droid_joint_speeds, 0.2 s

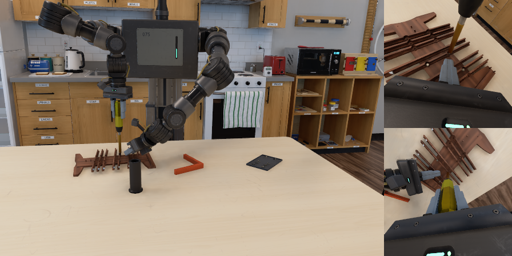R joints 103 19 -113 129 -68 -2 34, 393 -140 190, 0 0 -100, -30 -96 0, 29. L joints 74 3 -129 73 -6 33 -125, 420 -103 40, -41 -71 -57, -86 51 0, 0. Torso joints 769. Base. Camera 1677 187 503, -96 -2 -27, -3 100 2

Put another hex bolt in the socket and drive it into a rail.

[-0.01, -0.01, 0.00, -0.02, 0.00, -0.01, -0.01, 1.00, 0.00, 0.00, 0.00, 0.00, 0.00, 0.00, 0.00, 1.00, 0.000, 0.000, 0.000, 0.00]
